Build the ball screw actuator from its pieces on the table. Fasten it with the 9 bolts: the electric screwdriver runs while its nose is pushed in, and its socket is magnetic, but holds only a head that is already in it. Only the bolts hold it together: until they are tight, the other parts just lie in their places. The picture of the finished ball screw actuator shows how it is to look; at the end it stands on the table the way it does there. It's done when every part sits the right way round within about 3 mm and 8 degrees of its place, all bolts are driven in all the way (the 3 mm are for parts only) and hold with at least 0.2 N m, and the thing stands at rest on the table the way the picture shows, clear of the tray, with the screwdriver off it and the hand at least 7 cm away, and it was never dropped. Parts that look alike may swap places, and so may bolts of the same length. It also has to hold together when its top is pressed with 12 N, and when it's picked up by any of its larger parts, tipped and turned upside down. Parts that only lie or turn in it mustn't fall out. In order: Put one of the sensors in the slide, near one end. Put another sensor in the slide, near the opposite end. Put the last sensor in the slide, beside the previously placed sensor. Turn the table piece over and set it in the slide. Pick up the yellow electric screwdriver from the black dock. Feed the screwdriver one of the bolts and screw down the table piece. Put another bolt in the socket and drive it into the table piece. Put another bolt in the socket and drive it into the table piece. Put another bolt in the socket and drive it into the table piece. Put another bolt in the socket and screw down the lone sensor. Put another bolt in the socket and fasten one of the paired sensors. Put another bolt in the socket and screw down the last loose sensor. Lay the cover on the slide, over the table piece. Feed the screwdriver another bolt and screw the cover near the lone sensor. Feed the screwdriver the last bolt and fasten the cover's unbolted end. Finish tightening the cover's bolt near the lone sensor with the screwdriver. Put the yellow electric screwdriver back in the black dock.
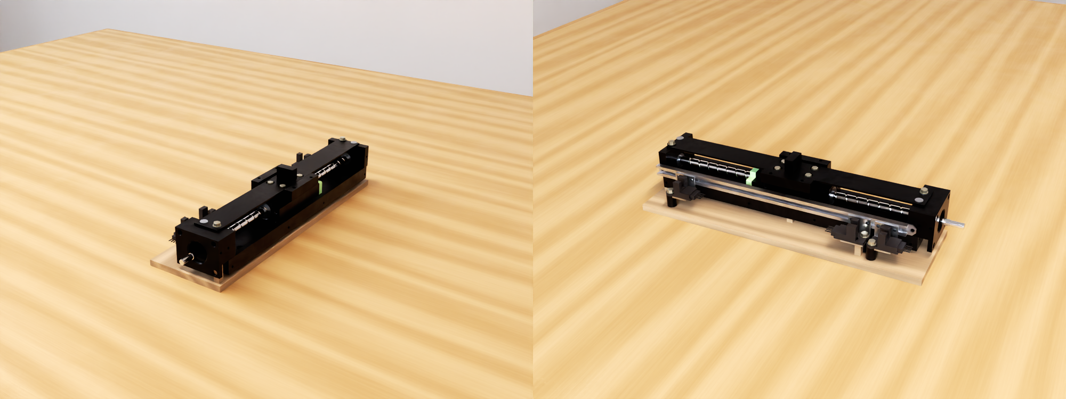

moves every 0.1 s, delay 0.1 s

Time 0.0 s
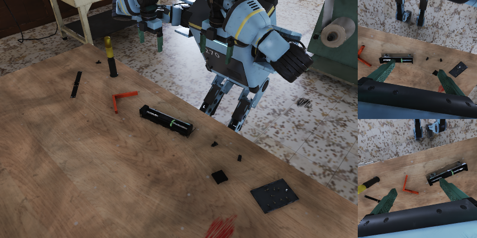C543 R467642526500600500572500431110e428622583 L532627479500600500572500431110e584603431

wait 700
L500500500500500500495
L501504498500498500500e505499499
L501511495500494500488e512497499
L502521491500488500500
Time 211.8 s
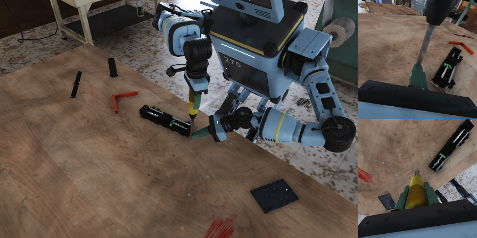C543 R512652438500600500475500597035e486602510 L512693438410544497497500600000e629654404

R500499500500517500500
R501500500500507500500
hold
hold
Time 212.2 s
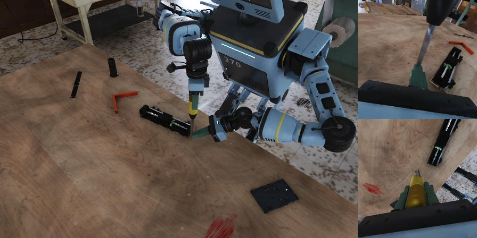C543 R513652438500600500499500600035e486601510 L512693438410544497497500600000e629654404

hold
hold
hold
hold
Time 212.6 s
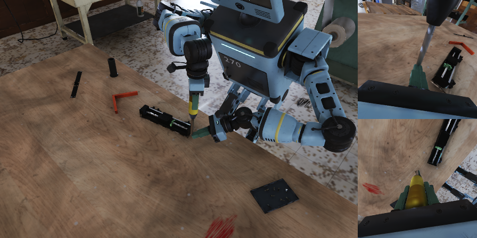C543 R513652438500600500499500600035e486601510 L512693438410544497497500600000e629654404

hold
hold
hold
hold
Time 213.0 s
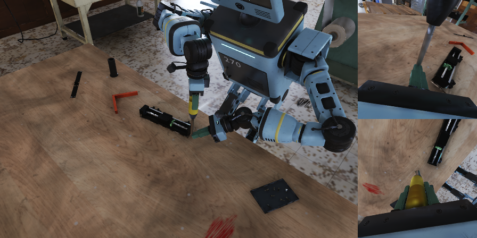C543 R513652438500600500499500600035e486601510 L512693438410544497497500600000e629654404

hold
hold
hold
hold
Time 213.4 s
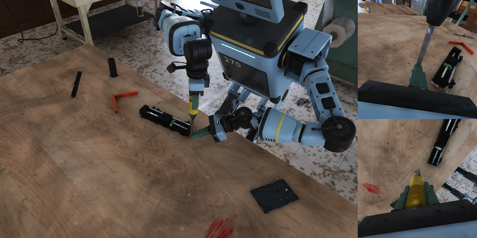C543 R513652438500600500499500600035e486601510 L512693438410544497497500600000e629654404

hold
R500498500
hold
hold
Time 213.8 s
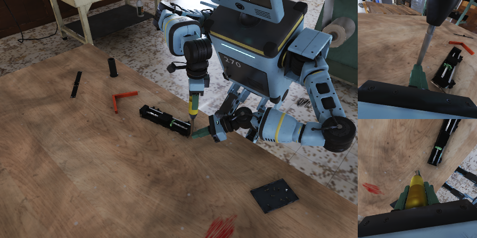C543 R513652438500600500499500600035e486601510 L512693438410544497497500600000e629654404

hold
hold
hold
hold
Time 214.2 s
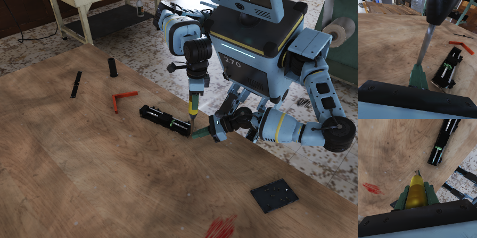C543 R513652438500600500499500600035e487601510 L512693438410544497497500600000e629654404

R499498500
hold
hold
hold
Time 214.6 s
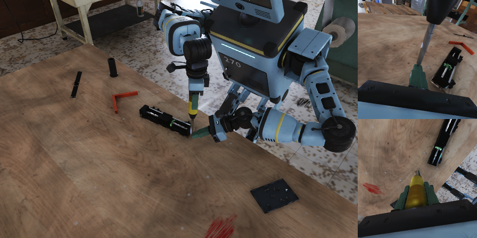C543 R512652438500600500499500600035e487601510 L512693438410544497497500600000e629654404

hold
hold
hold
hold
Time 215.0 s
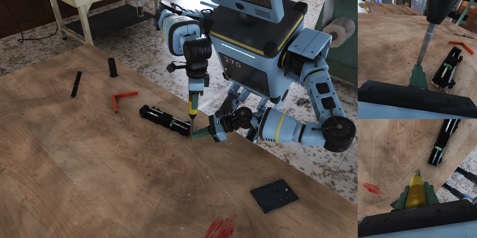C543 R512652438500600500499500600035e487601510 L512693438410544497497500600000e629654404

R500498501
hold
hold
hold
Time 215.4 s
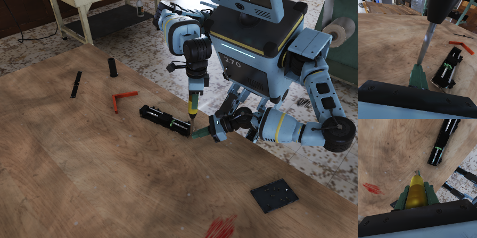C543 R512651438500600500499500600035e486601510 L512693438410544497497500600000e629654404

hold
hold
hold
hold
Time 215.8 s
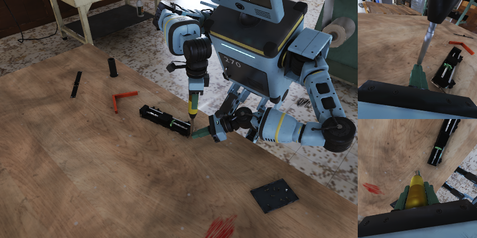C543 R512651438500600500499500600035e486601510 L512693438410544497497500600000e629654404

hold
hold
L500501500
hold
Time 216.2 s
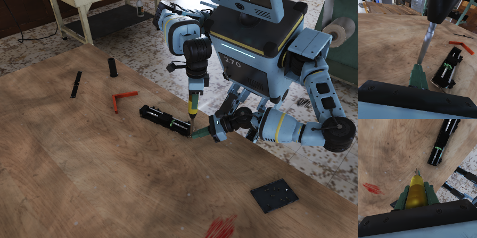C543 R512651438500600500499500600035e486601510 L512693438410544497497500600000e629654404

hold
hold
hold
hold
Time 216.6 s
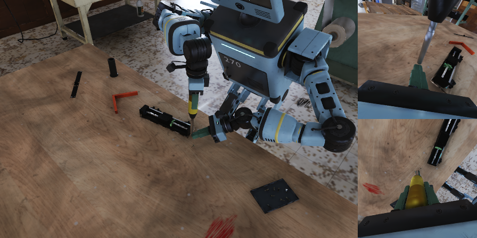C543 R512651438500600500499500600035e486601510 L512694438410544497497500600000e629654404

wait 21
R501498500
R500494499
R500499500
R500502501
hold
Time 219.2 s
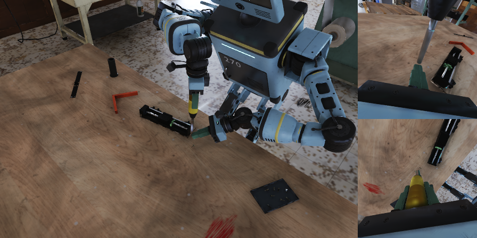C543 R512651438500600500499500600035e487601510 L512694438410544497497500600000e629654404

hold
hold
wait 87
R500492501
R499484502
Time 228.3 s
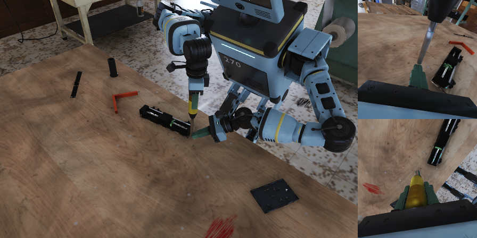C543 R512651438500600500499500600035e486601510 L512694438410544497497500600000e629654404

R492481512
R483485526
R476491537
R472496542
